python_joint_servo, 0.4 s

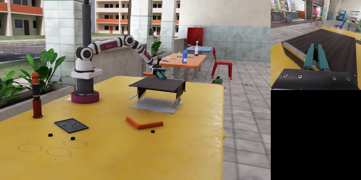R joints -51 69 65 -110 120 -84, 444 191 911, 50 -85 -17, -86 -51 1, 12. Camera 773 -1317 1193, -31 92 -23, 94 33 3
arm.servo_j([-0.890, 1.212, 1.139, -1.921, 2.101, -1.461])
arm.gripper.move(0.012)

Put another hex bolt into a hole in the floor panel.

arm.servo_j([-0.880, 1.166, 1.157, -1.927, 2.119, -1.488])
